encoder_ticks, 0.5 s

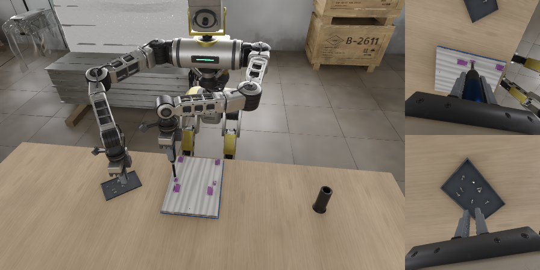R joints 84 42 -104 76 -90 71 115, 518 -267 813, 0 0 -100, -99 -17 0, 13. L joints 85 -3 -85 67 -97 93 -19, 466 -74 924, 0 0 -100, -100 -4 0, 31. Torso joints 392. Base. Camera 1140 176 1590, -76 -15 -63, -17 99 -3
2999,2522,867,2912,1021,2858,3359,13,3011,2016,1086,2808,943,3108,1836,31,392,0,0,2048

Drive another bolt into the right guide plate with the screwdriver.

2986,2523,865,2903,1017,2846,3361,13,3011,2017,1086,2809,943,3107,1837,0,392,0,0,2048
